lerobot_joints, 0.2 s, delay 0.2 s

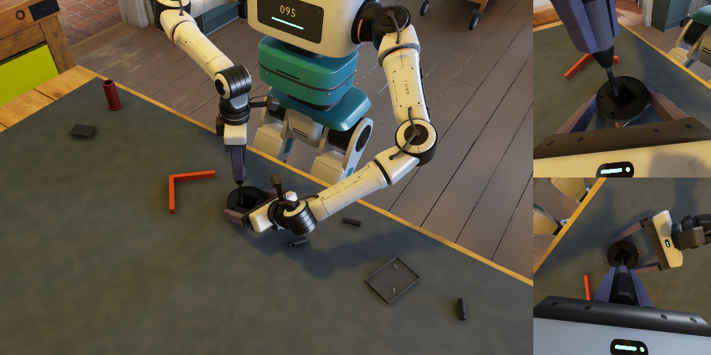R joints 97 -4 -99 71 -81 83 -55, 460 83 155, 1 0 -100, 78 63 1, 32. L joints 62 42 -90 72 -44 63 -101, 451 97 25, -22 -79 -58, -96 26 0, 109. Torso joints 347. Base. Camera 1030 609 930, -55 -42 -72, -61 79 0
{"right_j1.pos": 96.6, "right_j2.pos": -4.1, "right_j3.pos": -98.8, "right_j4.pos": 70.8, "right_j5.pos": -81.1, "right_j6.pos": 83.3, "right_j7.pos": -55.0, "right_grip.pos": 25, "left_j1.pos": 62.2, "left_j2.pos": 41.7, "left_j3.pos": -89.5, "left_j4.pos": 71.5, "left_j5.pos": -43.7, "left_j6.pos": 63.0, "left_j7.pos": -100.7, "left_grip.pos": 85, "t1.pos": 347.5, "forward.pos": 0.0, "left.pos": 0.0, "turn_left.pos": 0.0}

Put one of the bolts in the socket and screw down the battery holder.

{"right_j1.pos": 96.4, "right_j2.pos": -4.5, "right_j3.pos": -98.6, "right_j4.pos": 69.4, "right_j5.pos": -80.8, "right_j6.pos": 83.7, "right_j7.pos": -56.1, "right_grip.pos": 17, "left_j1.pos": 62.2, "left_j2.pos": 41.7, "left_j3.pos": -89.5, "left_j4.pos": 71.5, "left_j5.pos": -43.7, "left_j6.pos": 63.0, "left_j7.pos": -100.7, "left_grip.pos": 78, "t1.pos": 347.7, "forward.pos": -0.1, "left.pos": 0.0, "turn_left.pos": 0.0}
